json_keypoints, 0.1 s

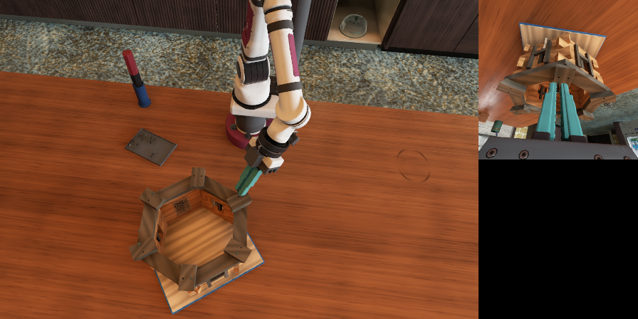R 339 9 214, 31 -38 -87, 78 63 1, 6. Camera 707 46 936, -53 -6 -85, -12 99 0
{"arm": {"points": [301.6, 54.7, 319.0, 329.0, 1.2, 214.3, 349.2, 17.5, 214.4]}}

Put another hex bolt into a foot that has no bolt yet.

{"arm": {"points": [301.5, 54.3, 317.3, 331.1, 2.8, 212.5, 346.7, 15.4, 212.6]}}
